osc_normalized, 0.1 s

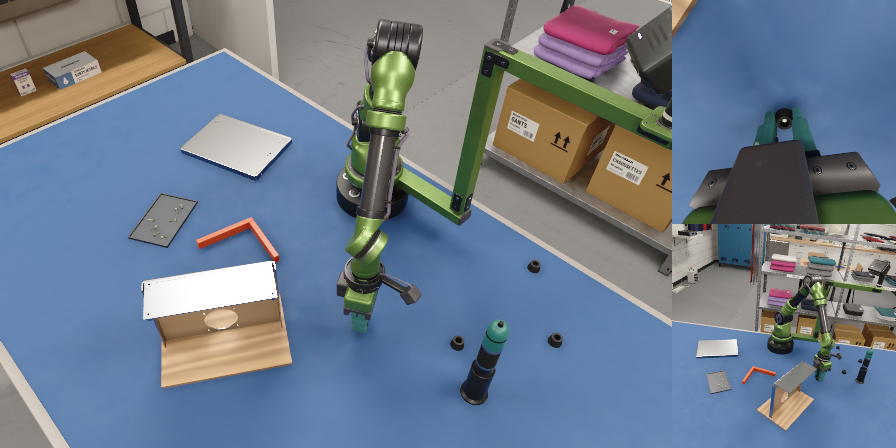R 280 233 21, -1 0 -100, -87 -50 1, 24. Camera 737 625 913, -49 -49 -72, -72 70 1

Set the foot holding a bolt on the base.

[-0.002, -0.038, 0.059, 0.001, -0.001, 0.028, 1.00]
